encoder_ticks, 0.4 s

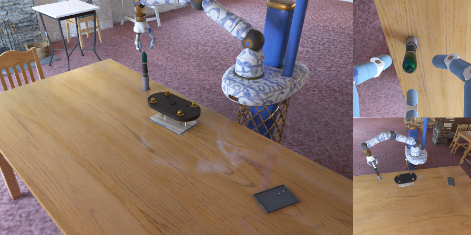R joints 82 58 36 48 -30 83 -13, 286 -563 275, -1 4 -100, 74 -68 -4, 66, tips 0 -41 146, 35 20 146, -35 20 146. Torso joints 596. Base. Camera 1387 828 933, -59 -60 -54, -71 70 0
2982,2709,2456,2600,1712,2993,1897,66,0,-41,146,35,20,146,-35,20,146,596,0,0,2048

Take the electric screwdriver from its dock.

3012,2642,2452,2728,1727,2905,1986,66,0,-41,146,36,21,146,-36,21,146,596,0,0,2048
